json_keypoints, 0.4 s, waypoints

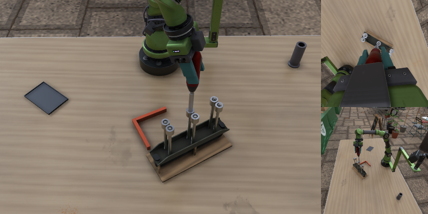R 426 104 358, 12 32 -94, 94 -34 0, 38. Camera 1025 34 956, -63 -2 -78, -1 100 -2
{"arm": {"points": [411.8, 65.4, 471.2, 398.5, 113.7, 358.4, 453.2, 93.6, 358.3]}}

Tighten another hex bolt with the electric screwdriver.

{"arm": {"points": [401.1, 96.4, 481.7, 389.2, 142.4, 368.9, 436.0, 128.4, 368.8]}}
